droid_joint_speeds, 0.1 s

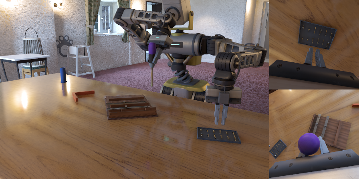R joints 121 2 -95 98 92 -92 108, 411 50 1005, 48 -12 -87, -24 -97 0, 29. L joints 82 52 -79 62 84 -92 32, 533 418 835, 0 0 -100, -39 92 -1, 11. Torso joints 307. Base. Camera 1312 636 1151, -77 -59 -26, -61 79 0

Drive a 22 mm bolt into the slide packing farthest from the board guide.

[0.02, -0.26, 0.00, -0.14, -0.07, -0.01, -0.03, 1.00, 0.00, 0.01, 0.00, 0.01, 0.00, 0.00, 0.00, 0.90, 0.000, 0.000, 0.000, 0.00]
